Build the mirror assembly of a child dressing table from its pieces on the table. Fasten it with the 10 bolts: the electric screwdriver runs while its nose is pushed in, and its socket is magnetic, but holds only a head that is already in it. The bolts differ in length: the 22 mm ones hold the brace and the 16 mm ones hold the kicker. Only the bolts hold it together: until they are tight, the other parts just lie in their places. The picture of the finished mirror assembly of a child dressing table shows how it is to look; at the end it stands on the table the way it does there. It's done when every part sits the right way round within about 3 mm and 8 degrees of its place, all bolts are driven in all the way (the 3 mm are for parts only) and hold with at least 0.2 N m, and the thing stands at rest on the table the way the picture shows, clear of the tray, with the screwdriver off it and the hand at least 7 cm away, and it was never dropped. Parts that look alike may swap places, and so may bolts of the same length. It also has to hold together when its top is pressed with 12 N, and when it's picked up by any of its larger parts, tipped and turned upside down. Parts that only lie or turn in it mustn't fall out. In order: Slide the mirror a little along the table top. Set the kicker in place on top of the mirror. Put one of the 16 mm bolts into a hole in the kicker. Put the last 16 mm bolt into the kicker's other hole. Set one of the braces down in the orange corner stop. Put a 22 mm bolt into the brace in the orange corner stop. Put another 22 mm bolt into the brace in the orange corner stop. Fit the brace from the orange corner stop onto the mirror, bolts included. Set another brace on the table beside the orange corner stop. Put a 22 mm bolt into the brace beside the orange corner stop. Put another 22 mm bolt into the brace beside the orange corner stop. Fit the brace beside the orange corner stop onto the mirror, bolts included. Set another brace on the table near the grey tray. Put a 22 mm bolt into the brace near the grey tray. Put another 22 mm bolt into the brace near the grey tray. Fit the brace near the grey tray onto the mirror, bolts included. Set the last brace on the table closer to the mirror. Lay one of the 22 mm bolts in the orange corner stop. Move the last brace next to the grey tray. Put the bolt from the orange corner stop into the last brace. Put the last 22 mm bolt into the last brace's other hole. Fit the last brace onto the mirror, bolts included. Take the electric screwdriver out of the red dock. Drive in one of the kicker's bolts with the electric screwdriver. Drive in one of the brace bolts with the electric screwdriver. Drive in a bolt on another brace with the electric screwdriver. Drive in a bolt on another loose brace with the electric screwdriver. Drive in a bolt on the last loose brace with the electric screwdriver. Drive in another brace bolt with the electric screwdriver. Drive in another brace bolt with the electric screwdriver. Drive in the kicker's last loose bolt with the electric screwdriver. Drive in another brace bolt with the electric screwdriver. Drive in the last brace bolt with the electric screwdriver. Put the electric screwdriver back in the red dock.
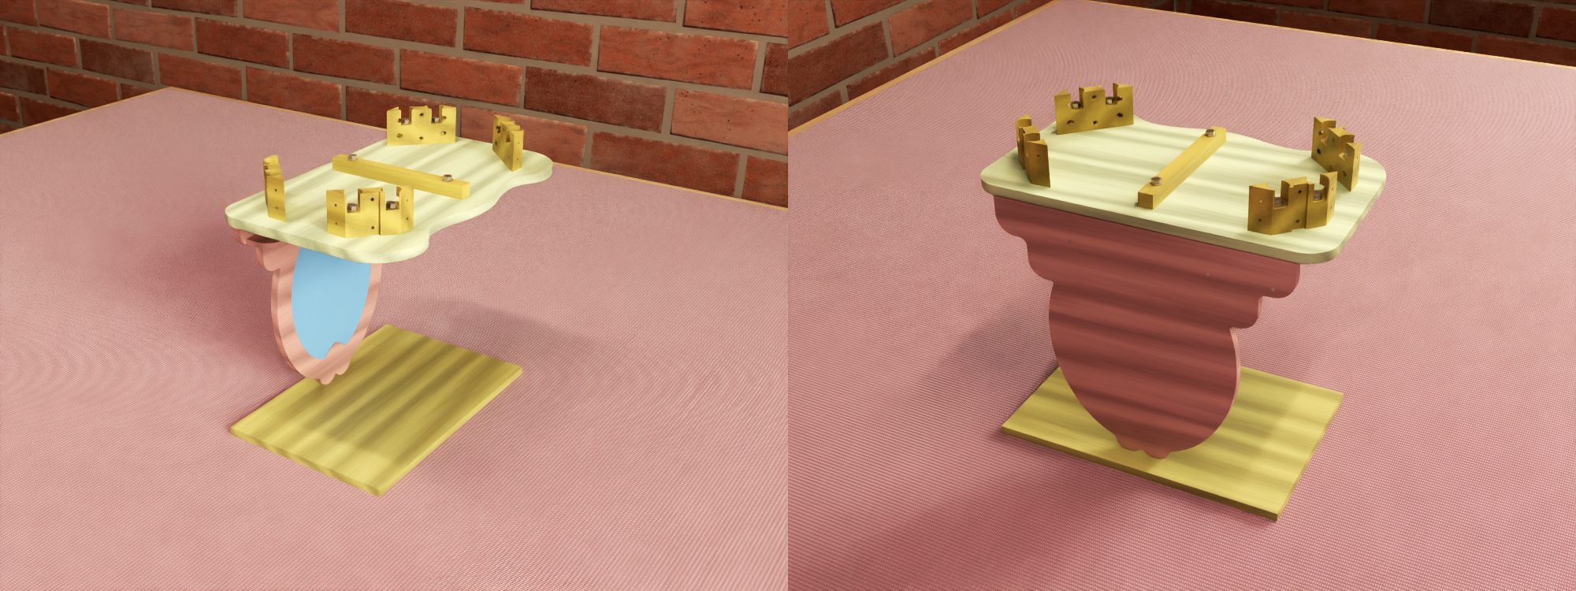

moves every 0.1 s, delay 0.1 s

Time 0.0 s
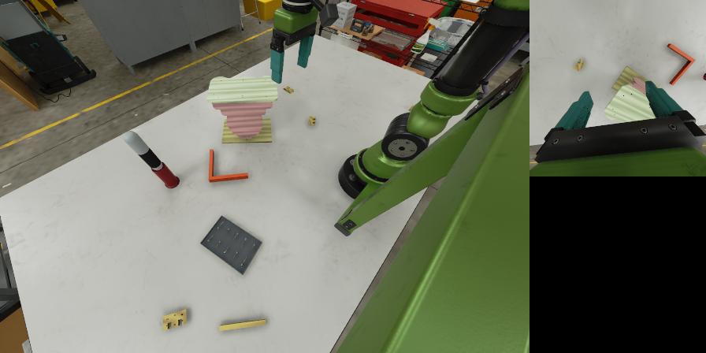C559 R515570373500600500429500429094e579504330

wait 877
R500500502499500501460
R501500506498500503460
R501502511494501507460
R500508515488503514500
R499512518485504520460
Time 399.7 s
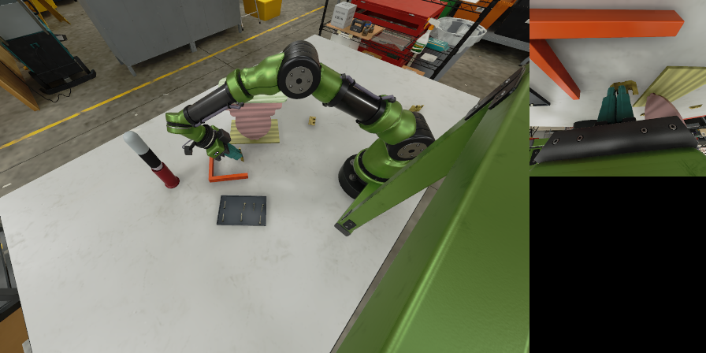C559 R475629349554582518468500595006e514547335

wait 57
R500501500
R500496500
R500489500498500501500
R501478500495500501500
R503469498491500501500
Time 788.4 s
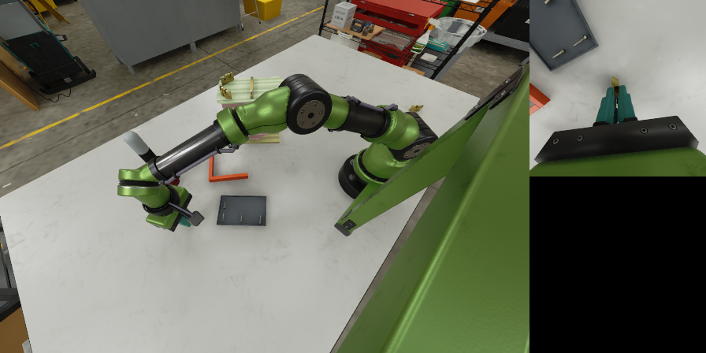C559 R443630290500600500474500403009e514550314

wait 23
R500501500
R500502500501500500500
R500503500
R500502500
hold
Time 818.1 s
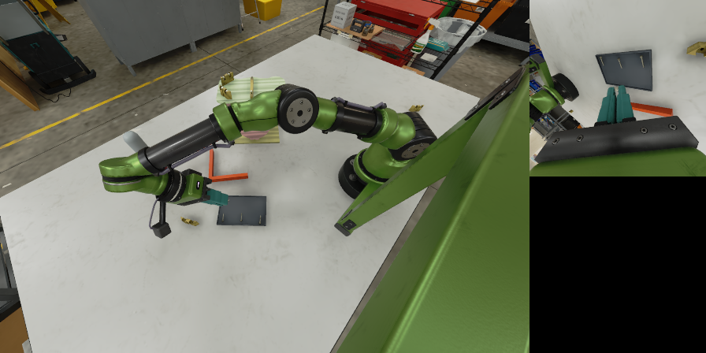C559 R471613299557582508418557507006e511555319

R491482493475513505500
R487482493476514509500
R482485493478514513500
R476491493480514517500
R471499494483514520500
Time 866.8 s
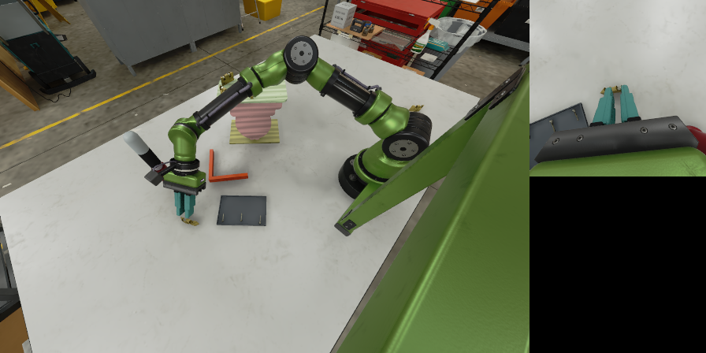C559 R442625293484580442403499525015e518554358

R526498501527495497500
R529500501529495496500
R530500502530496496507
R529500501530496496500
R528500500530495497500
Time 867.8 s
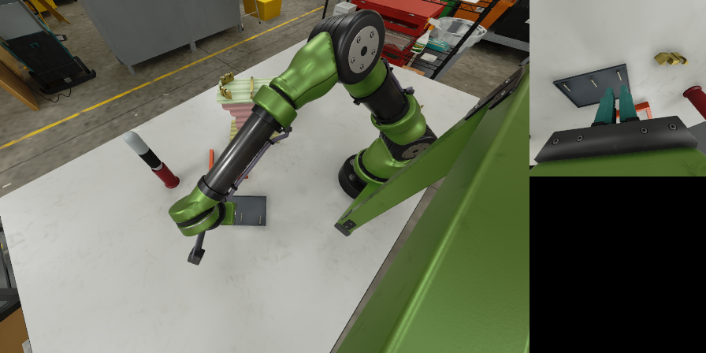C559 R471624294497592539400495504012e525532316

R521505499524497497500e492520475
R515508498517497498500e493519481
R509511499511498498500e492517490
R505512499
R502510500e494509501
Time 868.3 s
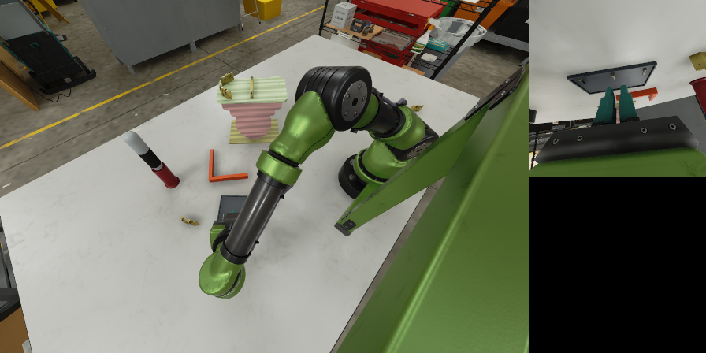C559 R480627294497571570400500497012e521541305

R500506500500500500500
R500502500
hold
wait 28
R500501500
R500503500
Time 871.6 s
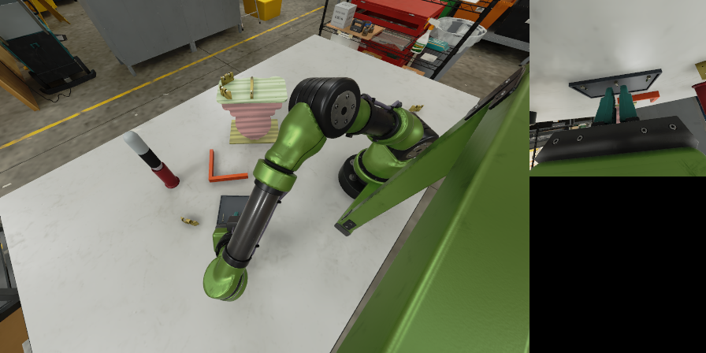C559 R481630294498571571400500497012e519544305

R499505500e496506503
R499505500
R500505500e495506505
hold
Re497504504
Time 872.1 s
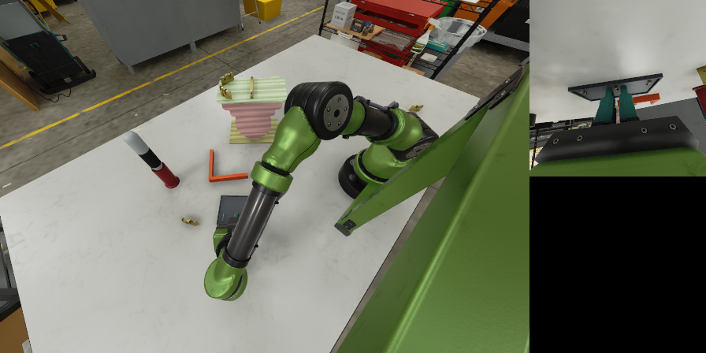C559 R481632294498571571400500497012e517546306

R500500500500500500497
hold
hold
hold
R500500500500500500497
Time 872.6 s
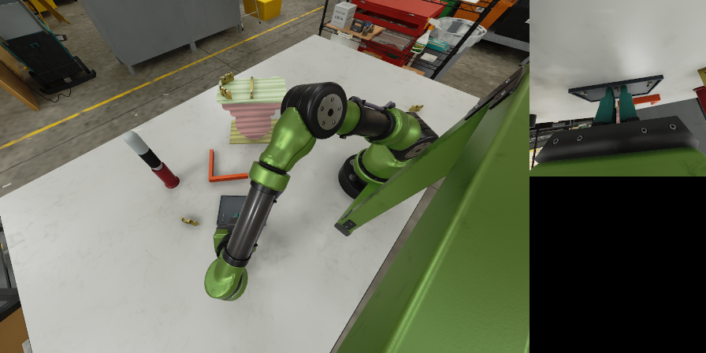C559 R481632294498571571400500497009e517547307

hold
hold
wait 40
R500497500
R500492500e501497503
R501484499499502496500e500497507
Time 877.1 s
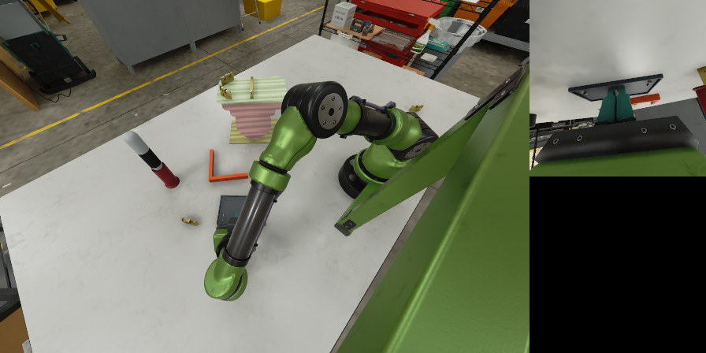C559 R481631294498571571400500497006e517547307

R503477499498505490500
R505473500495509484500
R507471500491511479500
R507471499487512478500
R507472498484513480500
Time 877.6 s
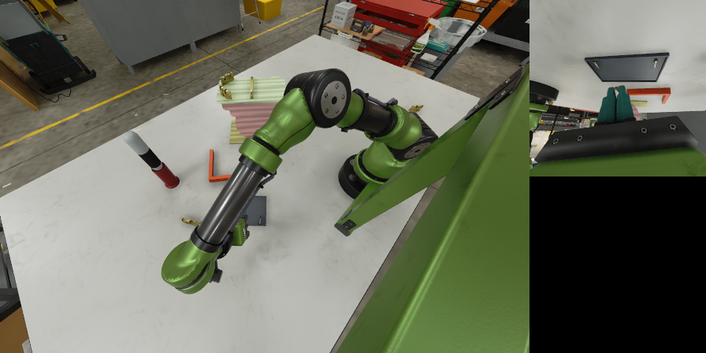C559 R483618294526574561404526509006e517544310

R506473499482513482500
R505474500479512485500
R502478502479511490500
R498484504481510493500
R491493504481510496500
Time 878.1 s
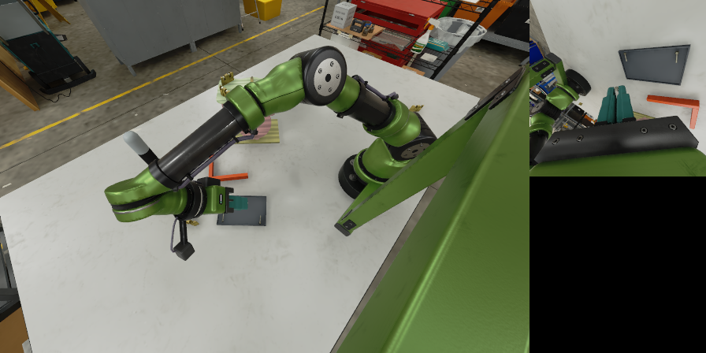C559 R485605294557579524418555513006e517542319

R483503502479511499500
R477510499477512502500
R474513497476513505500
R472514496476513509500e497516537
R471514495477513513500
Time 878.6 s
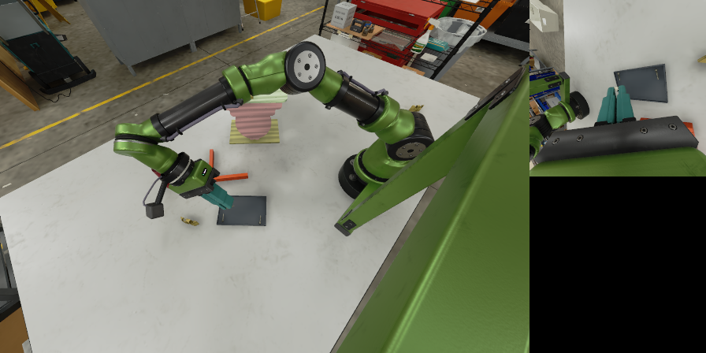C559 R475608294555581478418557506006e514547334

R470515494480513517500
R469515494483513519500
R468515495486513522500
R467516497489513524500e512506534
R469515498492513524500
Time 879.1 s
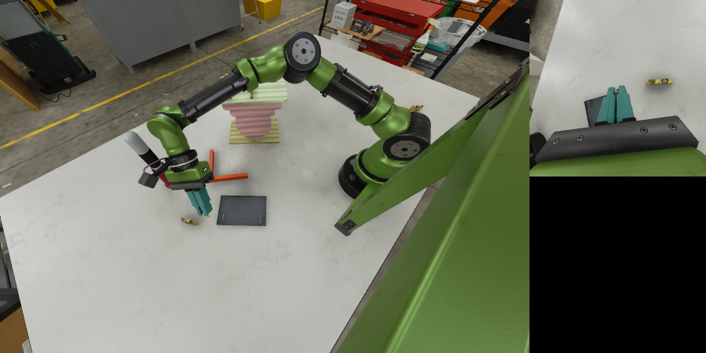C559 R458616291518580442405529512006e517552353

R472515499496512523500
R479515499499509518500
R487516499500505511500
R493515499500502505500
R498513500
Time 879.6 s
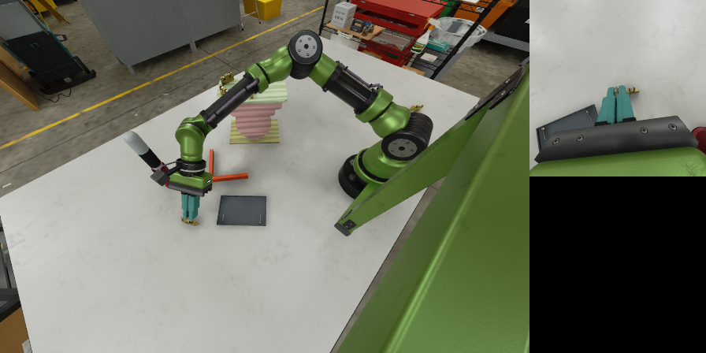C559 R447624291484576438403501526006e520554363

R500508500
R500504500
R500501500
hold
hold
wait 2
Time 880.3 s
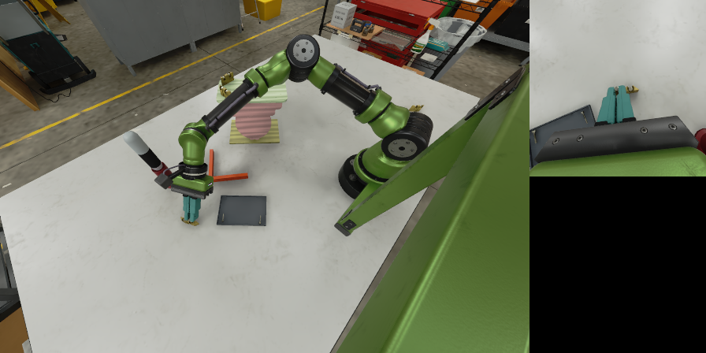C559 R446627291483576438403500526006e519556363

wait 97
R499502501
R499503501
R499503501
R500502501
R501502500
R501502500
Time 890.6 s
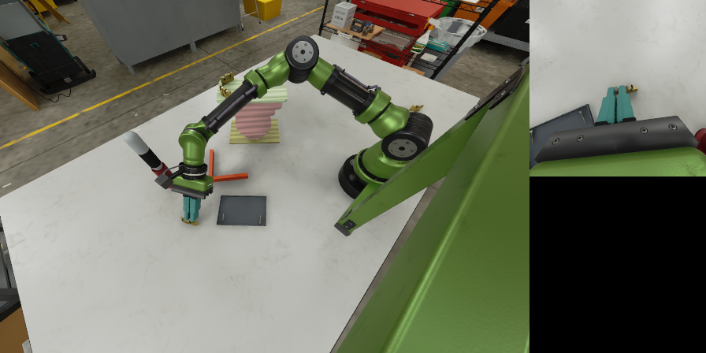C559 R446628291483576438403500526006e519557363

hold
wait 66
R500500500
R500498500
R500497500
hold
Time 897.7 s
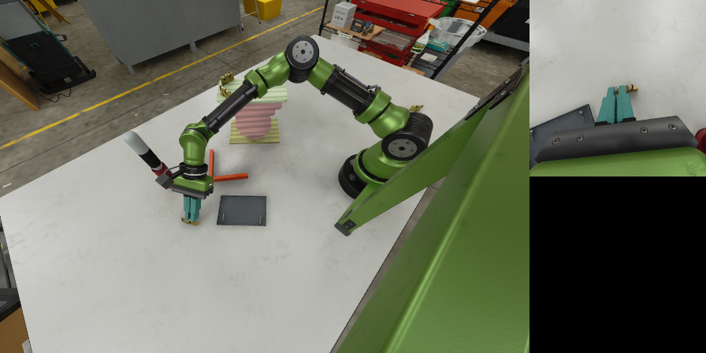C559 R446628291483576438403500526006e519557364

hold
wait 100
R500501500
R500502499
R500503499
R500503500
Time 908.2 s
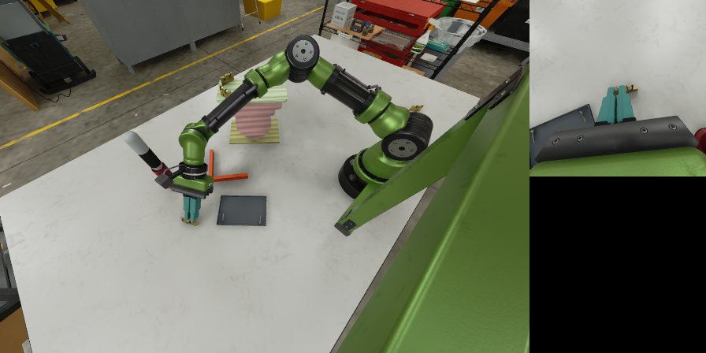C559 R446627291483576438403500526006e519557363

R500503500
hold
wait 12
R500500500500500500505
R500500500500500500504
hold
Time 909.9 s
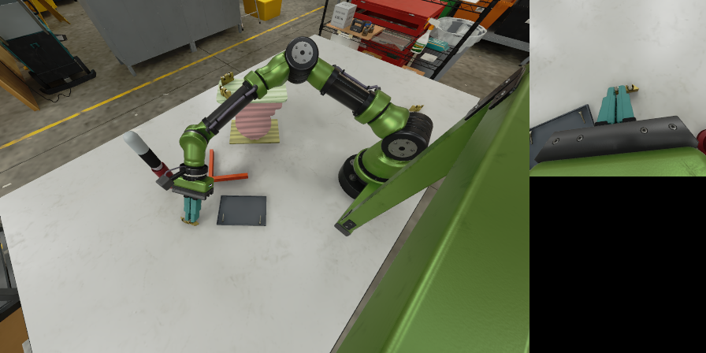C559 R446629291483576438403500526006e519557363

hold
hold
hold
hold
hold
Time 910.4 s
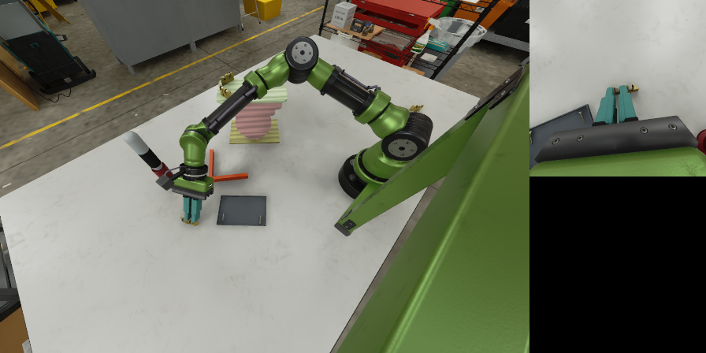C559 R446629291483576438403500526010e519557363

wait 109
R500499501500500500512
R501495502
R502491503501499500500
R506491503503494502500
R510493504506487504500
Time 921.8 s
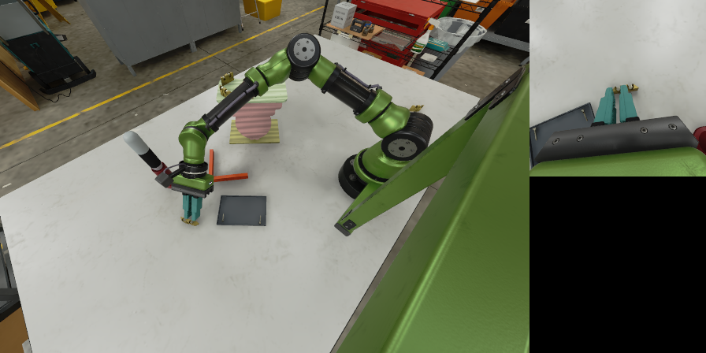C559 R447626292484577438403499525020e520556364

R514494504509480505500e500494496
R516495503511475506500
R517495503512473507500
R516495503512474507500
R512495500511477505500
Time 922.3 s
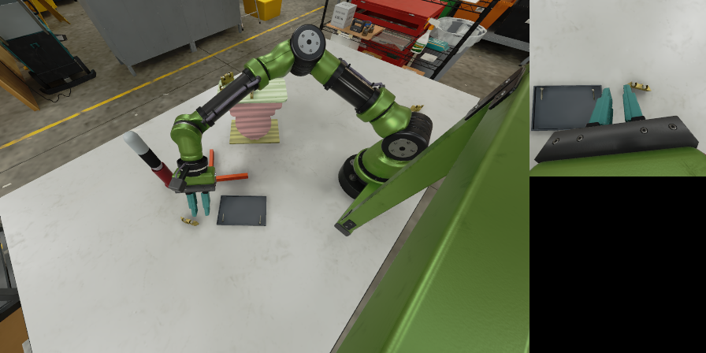C559 R455623294498587450402487482022e520551361

R506496497509480504500
R497497496509479505500
R489499496511476506500e487504474
R486500495512474507500
R485501496512473507500
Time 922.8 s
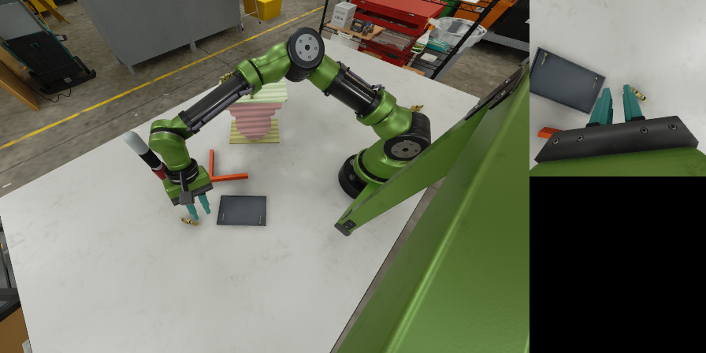C559 R454621292506595469421486441022e517549350

R484502496512473507500
R484503497512473507500
R485504498512474507500
R486505498510477507500
R488507498508483505500
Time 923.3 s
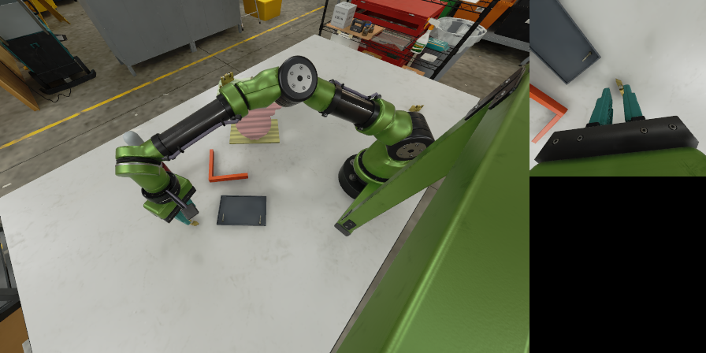C559 R446623290503600493460495408022e512552333

R491509498505489503500
R496510498502495502500
R498510500501498501500
R500507500
hold
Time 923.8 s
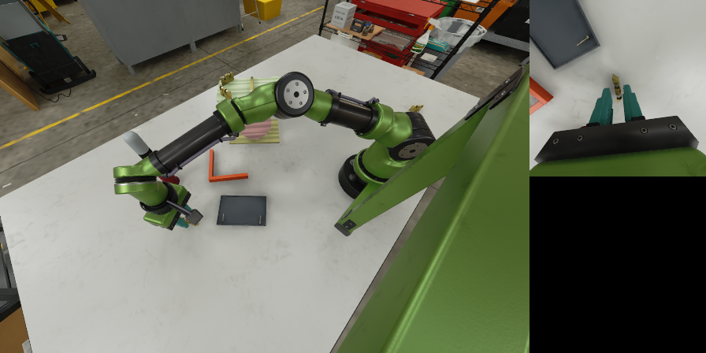C559 R443628290500600500474500403022e510556327

hold
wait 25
R500504500
R500508500
R500510501
R500509501
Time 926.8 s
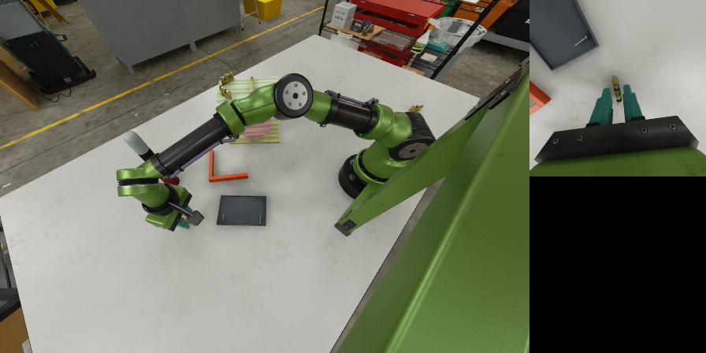C559 R443629290500600500474500403022e510557327

hold
hold
R500500500
R500500500500500500494
hold
hold
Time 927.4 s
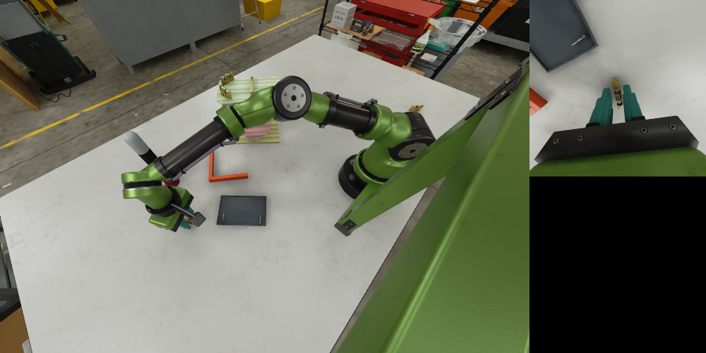C559 R443632290500600500474500403022e509558327

R500500500500500500494
hold
R500500500500500500496
hold
R500500500500500500497
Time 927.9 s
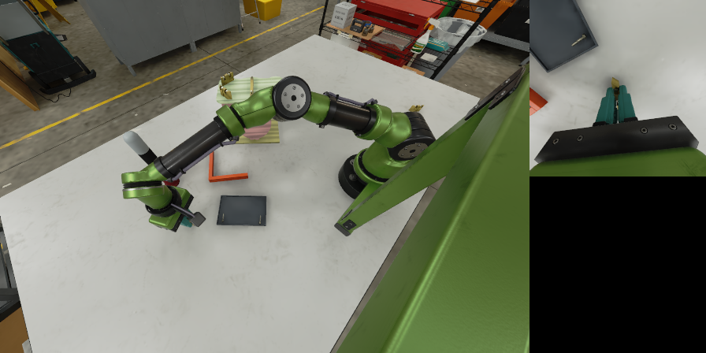C559 R443632290500600500474500403009e509558327

hold
hold
R500500500500500500504
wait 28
R500496500
R500489499
R501481501500502500500e503493503
R502475505500504500500
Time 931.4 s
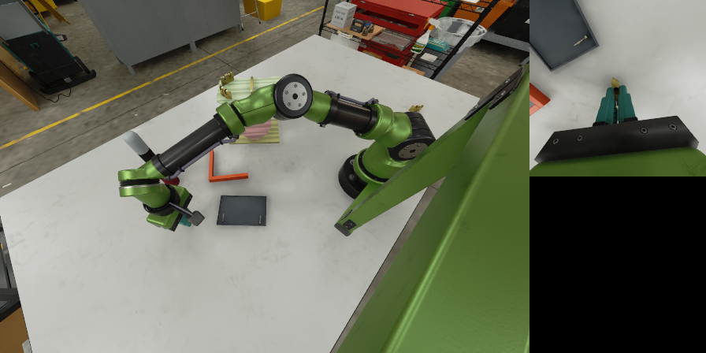C559 R443629290500600500474500403009e510557327

R507473512500512500500
R512472519500521500500
R515473525500527499500
R516475528500530499500
R516478529500530499500
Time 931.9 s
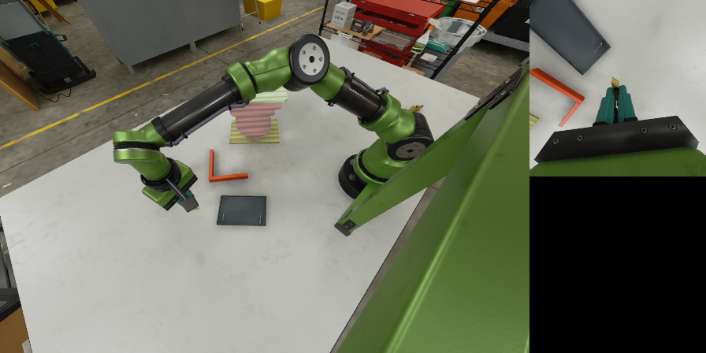C559 R448614299499600500443500418009e515545335

R517479530500530500500e520477522
R518480530500531499500
R519480529500531499500
R519480529500530499500
R519480531500530500500
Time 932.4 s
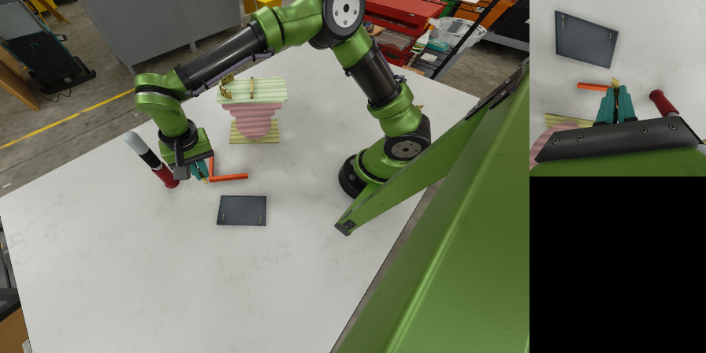C559 R458603315500600500407500462009e527532346

R520481531501530500500
R520482531501531499500e526482509
R520483531500531499500
R520484530500530499500
R519484531500530500500
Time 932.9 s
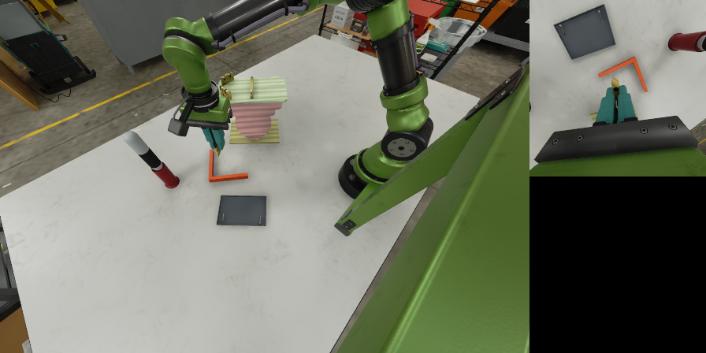C559 R469593332500600500402500519009e541521351

R518485531500530500500
R518485531500530499500
R519486531500530499500
R520486531500530500500e521491498
R519486532500530500500
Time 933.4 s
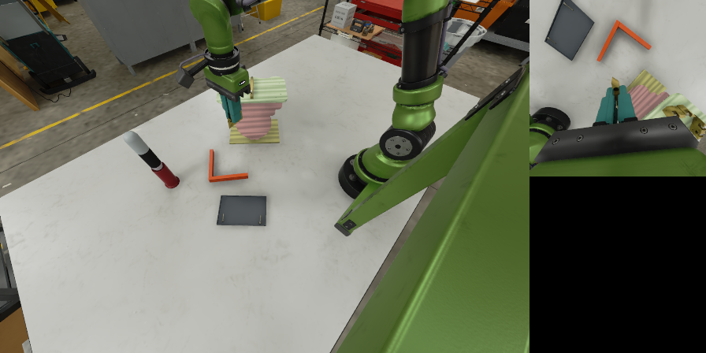C559 R479585349500600500427500569009e554513350

R519487532500530499500
R519489533500530499500
R519490533500530500500
R520490534501531500500
R520490534501531499500
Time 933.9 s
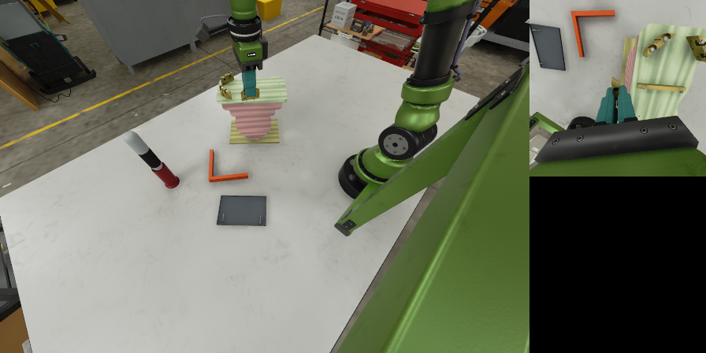C559 R489578367500600500476500597009e563509348

R519490534500530499500
R519492533500530500500
R520493532500530500500
R521496533500530500500
R522499533500530500500
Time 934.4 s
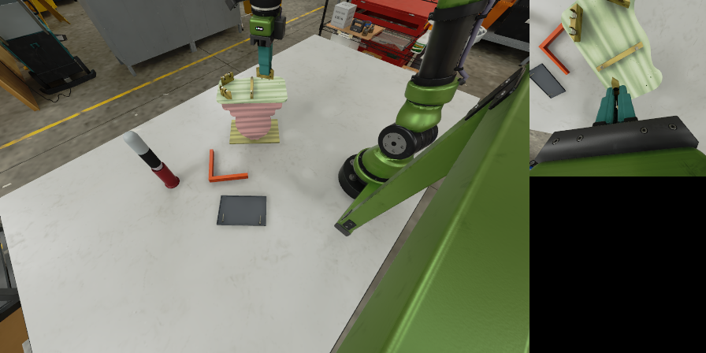C559 R500574385500600500533500594009e567508347

R520506531501527500500
R517512529501523499500
R512517520500515499500e502503511
R506519509500507500500
R502517503
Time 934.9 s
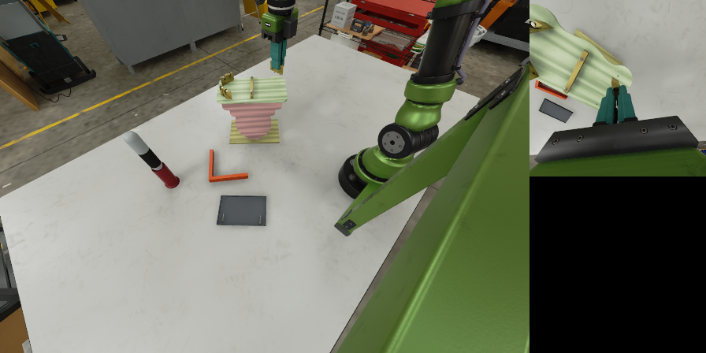C559 R509579399501600500568500573009e569509351

R500514501
R499508500
hold
hold
R500500500
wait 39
R500501500
R499502500
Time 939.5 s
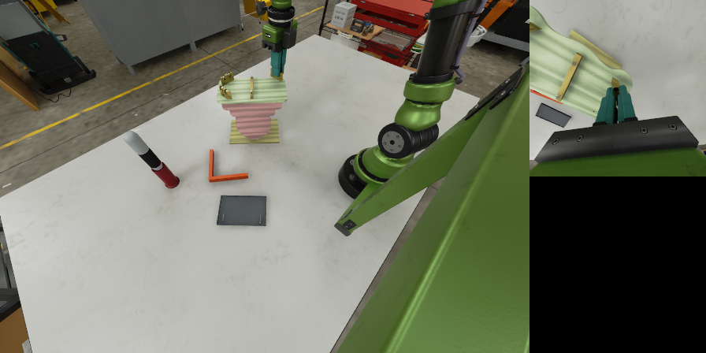C559 R509584399500600500568500573009e569510353

R499503500
R500503500
R500503500
R500502500
R499502500
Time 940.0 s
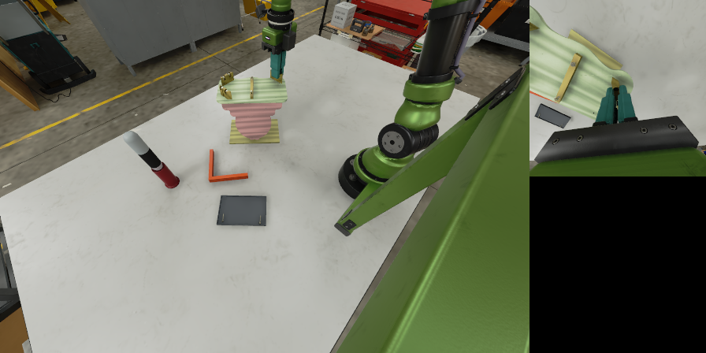C559 R509586399500600500568500573009e568510353

hold
R500501501
R501501501
R502501500
R501500499
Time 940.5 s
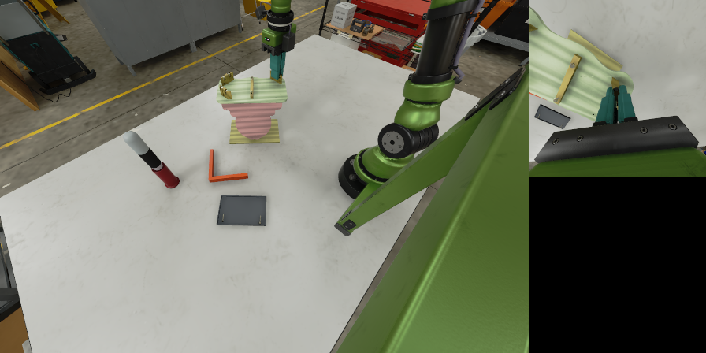C559 R509587399500600500568500573009e568510353

R499500499
R498500499
R499501500
hold
hold
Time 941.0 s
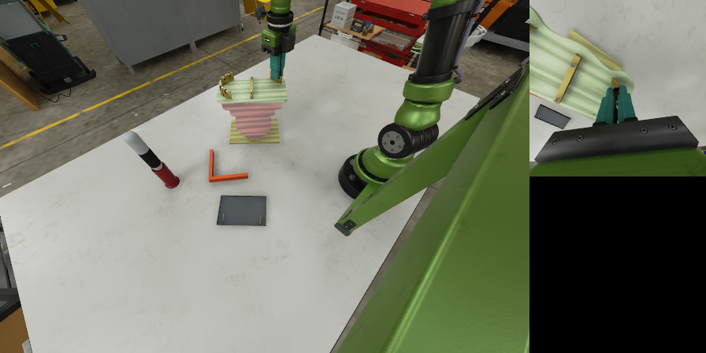C559 R509587399501600500568500573009e568510353

hold
hold
hold
hold
hold
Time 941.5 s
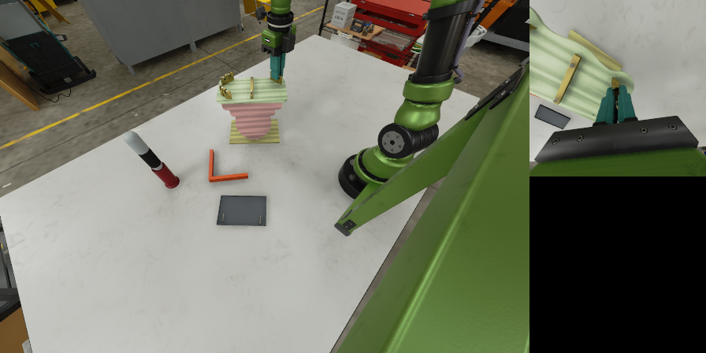C559 R509587399500600500568500573009e568510353

hold
hold
hold
hold
hold
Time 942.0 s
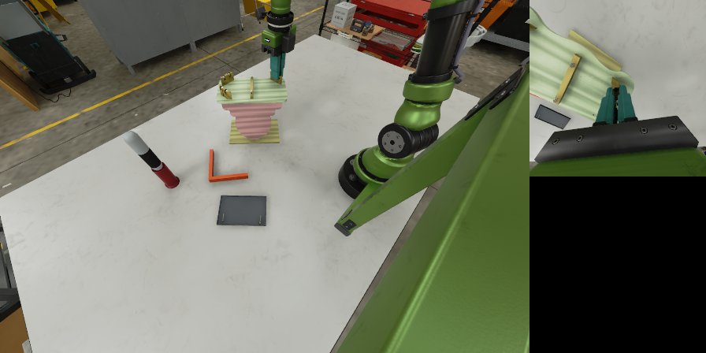C559 R509587399500600500568500573009e568510353

hold
hold
hold
hold
hold
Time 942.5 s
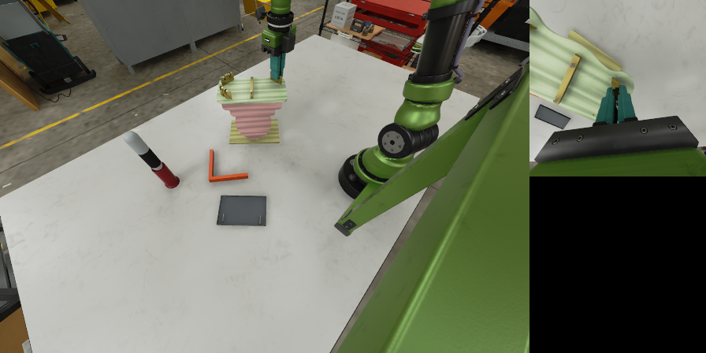C559 R509587399500600500568500573009e568510353

hold
hold
hold
hold
hold
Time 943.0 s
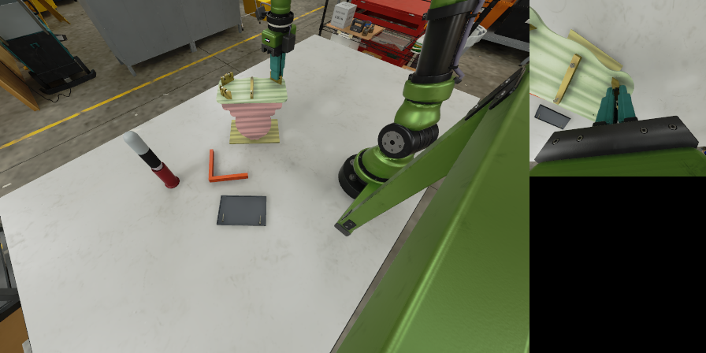C559 R509587399500600500568500573009e568510353

hold
hold
hold
hold
hold
hold
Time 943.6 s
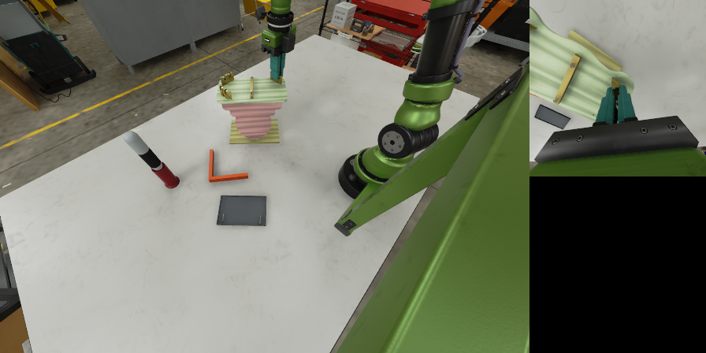C559 R509587399500600500568500573009e568510353

hold
hold
hold
hold
hold
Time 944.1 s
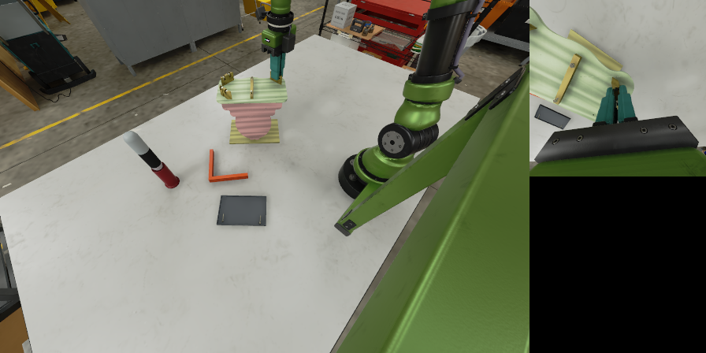C559 R509587399500600500568500573009e568510353

hold
hold
hold
hold
hold
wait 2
